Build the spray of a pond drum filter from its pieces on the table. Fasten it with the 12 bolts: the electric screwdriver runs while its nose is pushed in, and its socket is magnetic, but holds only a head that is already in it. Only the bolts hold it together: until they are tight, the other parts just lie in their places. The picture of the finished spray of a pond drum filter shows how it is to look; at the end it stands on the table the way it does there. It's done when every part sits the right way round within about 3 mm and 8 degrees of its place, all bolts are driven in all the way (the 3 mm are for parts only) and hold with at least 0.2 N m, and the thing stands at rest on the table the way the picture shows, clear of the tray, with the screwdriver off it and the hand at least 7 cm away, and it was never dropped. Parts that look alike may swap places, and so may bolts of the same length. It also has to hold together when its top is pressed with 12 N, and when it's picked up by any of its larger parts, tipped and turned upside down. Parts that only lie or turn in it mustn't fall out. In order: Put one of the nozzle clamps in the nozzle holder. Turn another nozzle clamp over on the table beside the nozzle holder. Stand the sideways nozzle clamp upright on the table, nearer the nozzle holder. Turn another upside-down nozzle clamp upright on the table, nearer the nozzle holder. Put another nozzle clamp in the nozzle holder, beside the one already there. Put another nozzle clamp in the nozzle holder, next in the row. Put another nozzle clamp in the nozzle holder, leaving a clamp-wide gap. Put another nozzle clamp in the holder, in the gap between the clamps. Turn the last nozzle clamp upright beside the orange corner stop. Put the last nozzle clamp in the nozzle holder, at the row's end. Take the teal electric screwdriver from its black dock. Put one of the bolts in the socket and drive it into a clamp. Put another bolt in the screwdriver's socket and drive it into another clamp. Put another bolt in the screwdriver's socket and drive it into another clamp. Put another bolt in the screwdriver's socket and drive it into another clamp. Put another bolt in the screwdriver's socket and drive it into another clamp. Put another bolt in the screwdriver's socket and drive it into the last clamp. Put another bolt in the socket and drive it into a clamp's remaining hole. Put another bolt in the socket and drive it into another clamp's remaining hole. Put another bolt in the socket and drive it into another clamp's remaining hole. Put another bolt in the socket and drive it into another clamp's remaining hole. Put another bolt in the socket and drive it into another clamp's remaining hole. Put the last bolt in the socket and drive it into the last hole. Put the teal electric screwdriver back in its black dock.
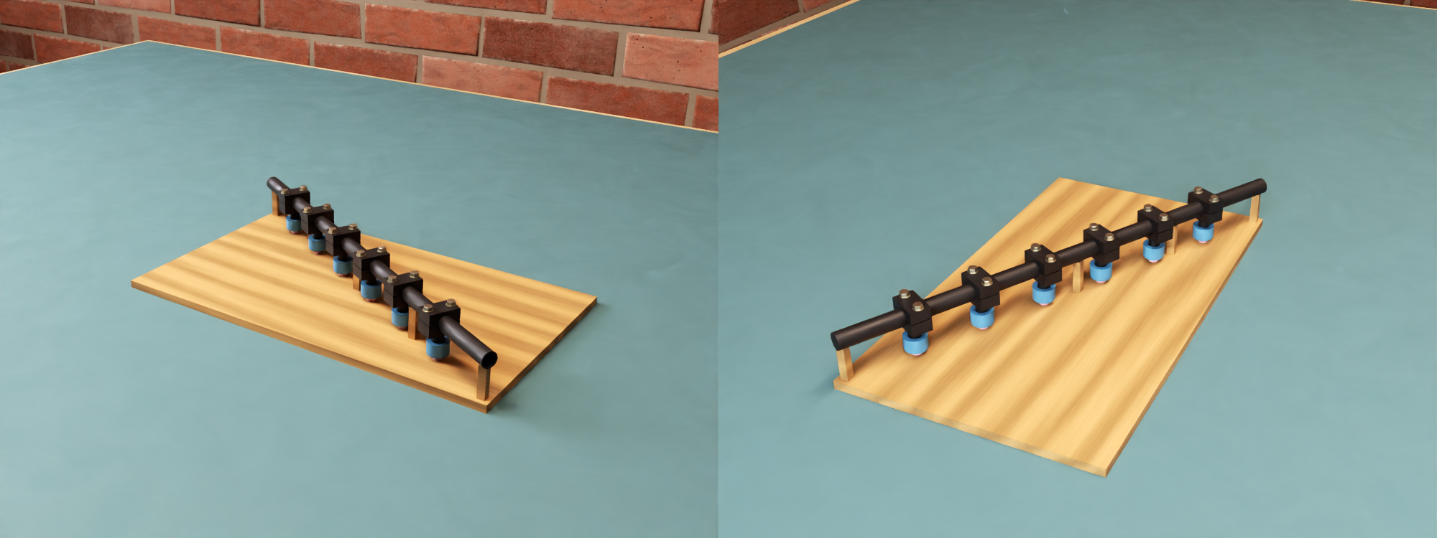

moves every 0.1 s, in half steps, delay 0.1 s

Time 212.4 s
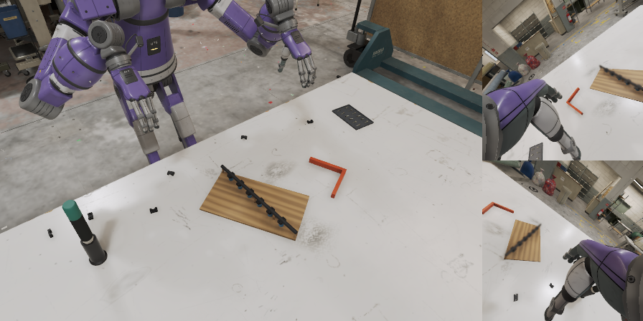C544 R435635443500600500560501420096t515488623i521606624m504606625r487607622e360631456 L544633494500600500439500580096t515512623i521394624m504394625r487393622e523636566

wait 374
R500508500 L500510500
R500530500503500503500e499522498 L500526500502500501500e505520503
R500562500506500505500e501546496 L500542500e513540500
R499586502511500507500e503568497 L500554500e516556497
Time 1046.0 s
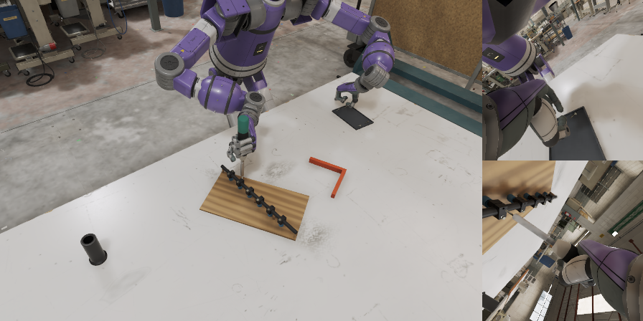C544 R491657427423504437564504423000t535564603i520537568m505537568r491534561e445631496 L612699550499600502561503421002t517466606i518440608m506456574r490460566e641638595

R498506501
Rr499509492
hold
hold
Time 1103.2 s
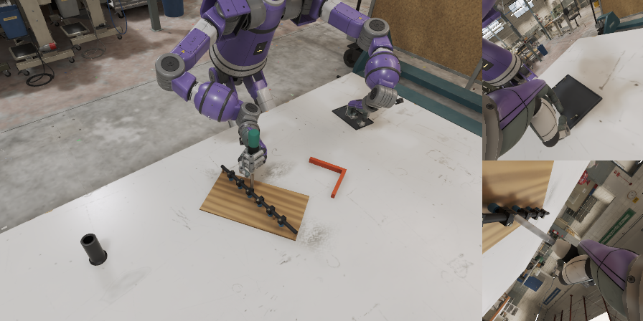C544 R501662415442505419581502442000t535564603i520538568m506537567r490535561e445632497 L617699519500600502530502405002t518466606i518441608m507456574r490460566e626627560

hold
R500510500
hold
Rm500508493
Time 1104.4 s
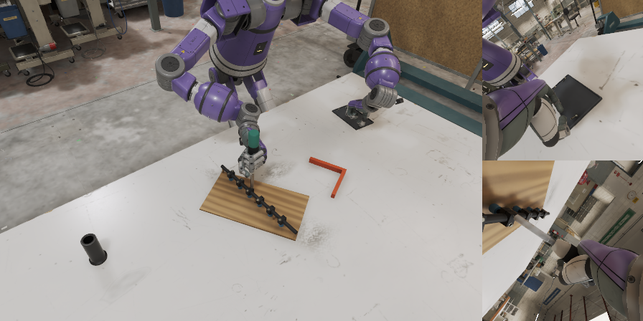C544 R501662415442505419581502442000t535564603i520537568m506537567r490534561e445633497 L617699519500600502530502405002t518466606i518441608m507456574r490460566e626627560

hold
R500510500
Rm500508493
Rr500510492
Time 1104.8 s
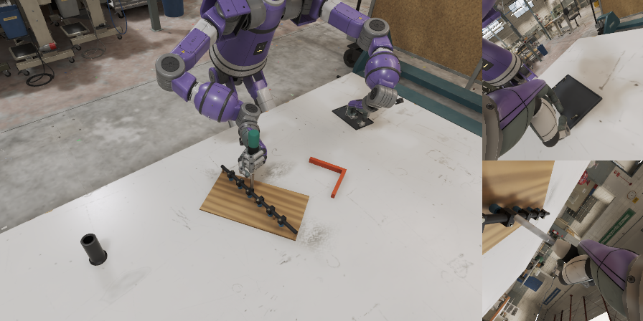C544 R501662415442505419581502442000t535564603i520537568m505537567r490534560e445633497 L617699519500600502530502405002t518466606i518441608m507456574r490460566e626627560

hold
hold
hold
hold
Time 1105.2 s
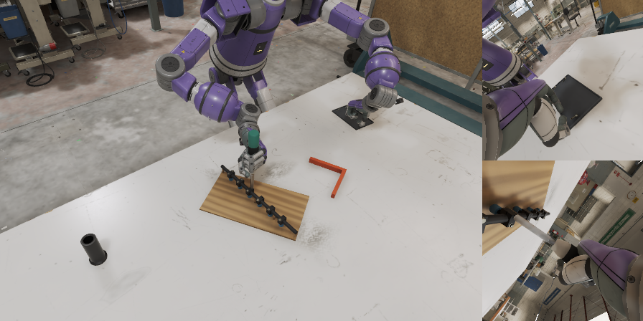C544 R501662415442505419581502442000t535564603i520537568m505537567r491534560e445633497 L617699519500600502530502405002t518466606i518441608m507456574r490460566e626627560

hold
hold
Rm501508493
hold
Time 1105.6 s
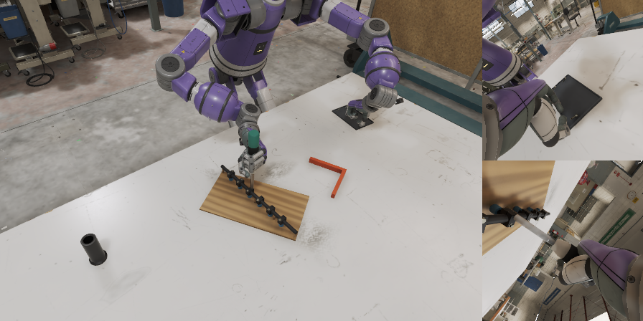C544 R501662415442505419581502442000t535564603i520537568m505537567r491534560e445633497 L617699519500600502530502405002t518466606i518441608m507456574r490460566e626627560

R500510500r499510493
hold
hold
hold
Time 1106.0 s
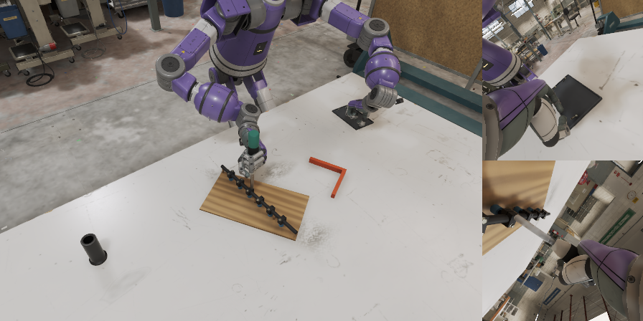C544 R501662415442504419581502442000t535564603i520538568m506537567r491535561e445633497 L617699519500600502530502405002t518466606i518441608m507456574r490460566e626627560

hold
Rm500508493
hold
hold
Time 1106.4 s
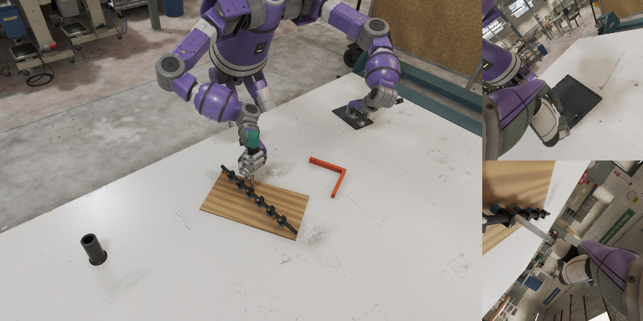C544 R501662415442504419581502442000t535564603i520538568m506537567r490535561e445633497 L617699519500600502530502405002t518466606i518441608m507456574r490460566e626627560

hold
hold
hold
Rm499508493
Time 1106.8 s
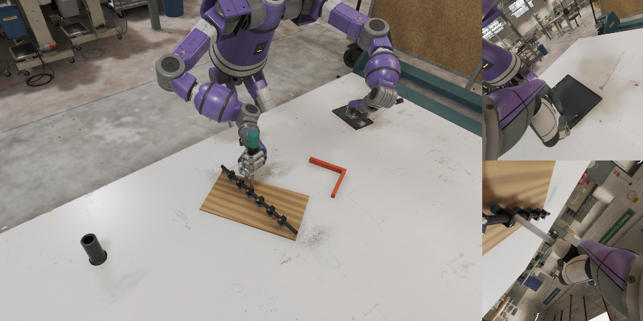C544 R501663415442504419581502442000t535564603i520538568m506537567r490535561e445633497 L617699519500600502530502405002t518466606i518441608m507456574r490460566e626627560

hold
hold
Rr500509492
hold
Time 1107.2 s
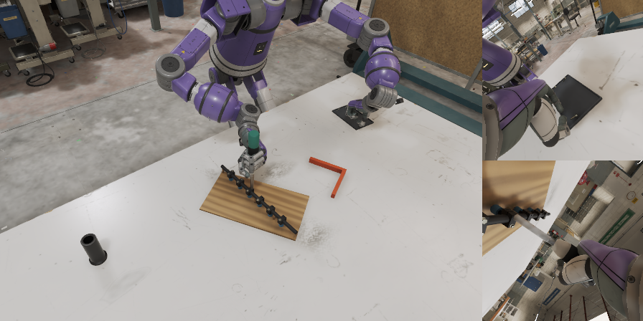C544 R501663415442504418582502442000t535564603i520538568m505537567r490535561e445633497 L617699519500600502530502405002t518466606i518441608m507456574r490460566e626627560

Rm500508493
hold
hold
hold
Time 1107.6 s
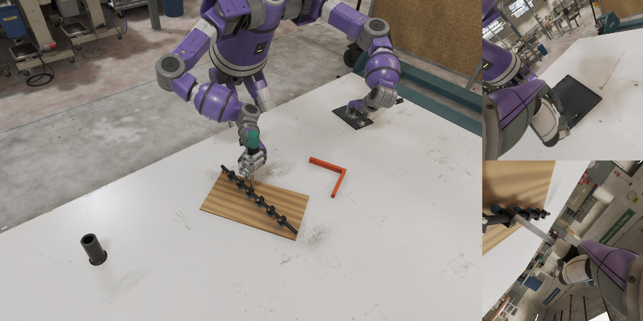C544 R501663415442504419582502442000t535564603i520538568m505537567r491535561e445633497 L617699519500600502530502405002t518466606i518441608m507456574r490460566e626627560

Rm501508493
hold
hold
hold
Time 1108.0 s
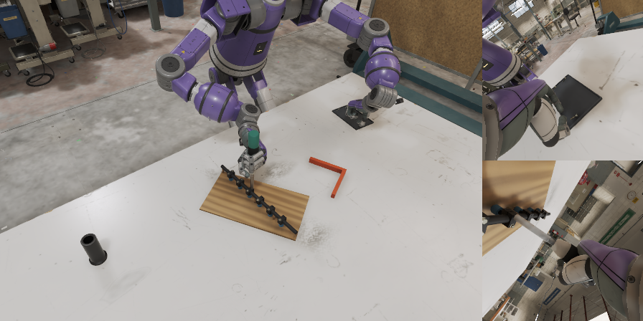C544 R501663415442504419582502442000t535564603i520538568m506537567r491534561e445633497 L617699519500600502530502405002t518466606i518441608m507456574r490460566e626627560

Rr499509492
hold
hold
Rm500508493
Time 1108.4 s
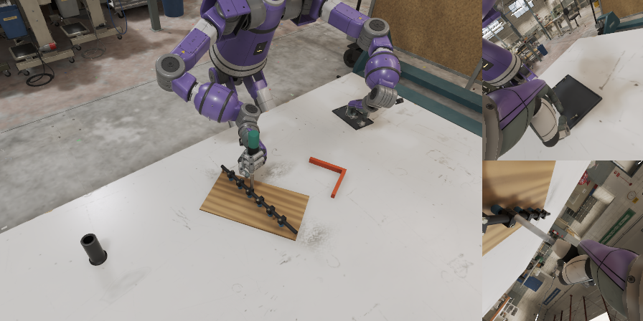C544 R501663415442504419582502442000t535564603i520538568m505537567r490534561e445633497 L617699519500600502530502405002t518466606i518441608m507456574r490460566e626627560

hold
hold
hold
hold
Rm499508493
hold
hold
hold
hold
hold
Rm500508493
hold
hold
hold
Rm501508493
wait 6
Rm500508493
hold
hold
hold
hold
Rr500510493
Rm499508493
hold
hold
R504506499500500506500 L502502499
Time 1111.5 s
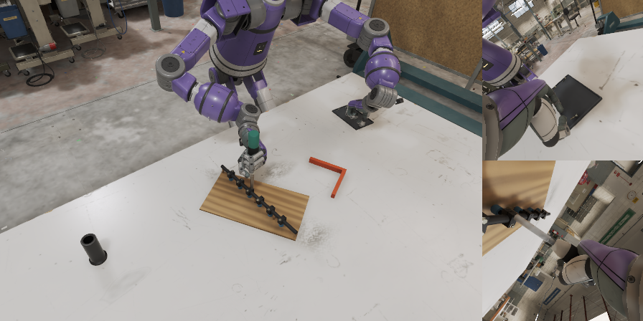C544 R501663415442504419581502442000t535564603i520538568m505537567r491535561e445633497 L617699519500600502530502405002t518466606i518441608m507456574r490460566e626627560

R511504501499500511500 L504506501
R521500502500500519500 L509512501
R532496501501500529500m500508493r499510493 L514518504
R538496501500500535500 L514520504
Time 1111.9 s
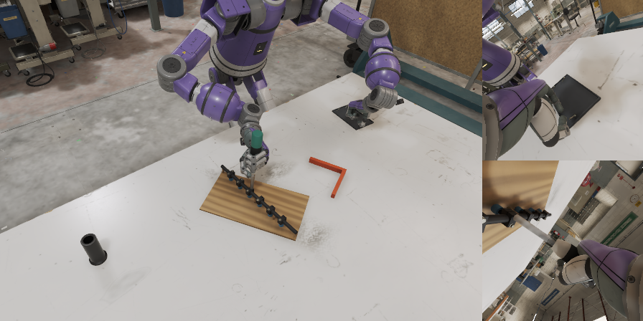C544 R503662415442501419581508442000t535564603i520538568m505537567r491535561e447633496 L618700519500600503530502405002t518466606i518441608m507456574r490460566e626628560

R542500502499500538500 L509520503
R542502502499500538500 L505518503
R538504501500500534500 L502512501
R528502502501500525500m501508493 L502506499
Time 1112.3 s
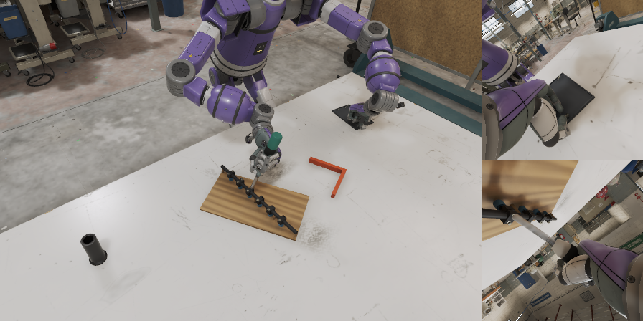C544 R511660415443487419577528442000t535564603i520538568m505537567r491535561e454636492 L620704520500600503530503405002t518466606i518441608m507456574r490460566e626630560

R519498500500500515500
R513488500500500506500i501508489
R515474500 Lt500501502
R515470500 L500504500501500502500
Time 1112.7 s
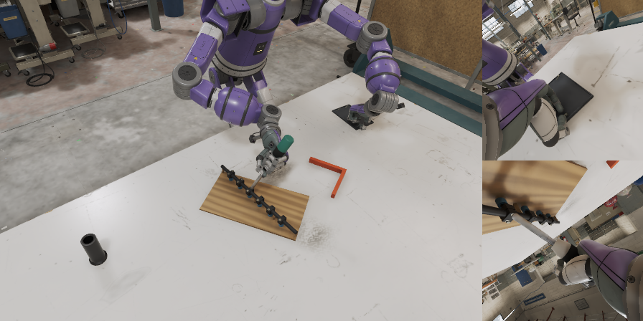C544 R516660415445480419572537442000t535564603i520538568m506537567r491535561e459637491 L621705520500600502530502405001t517465605i518441608m507456574r490460566e626630560

R512474498r499509492 Lt500502502
R508484500 Lt500502503
Rm499508493 L499504502t500503503
hold
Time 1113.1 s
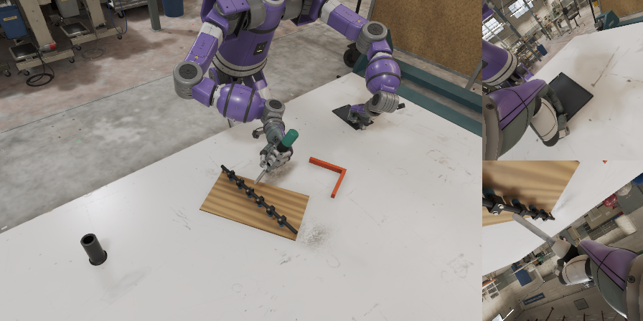C544 R518655415445480419572537442000t535564603i520538568m506537567r491534560e460635490 L621705520499600503530503405001t518464605i518441608m507456574r490460566e625630560

hold
hold
Lt500503503
hold
L500504500t500504503
Rr499510493 L500502500
Rm500508493
hold
hold
Lt499504502
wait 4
Lt500500501i500501500
Rm501508493 Lt500500499i500502499r500500499
Lt501497498i501504498m500500497r500500497
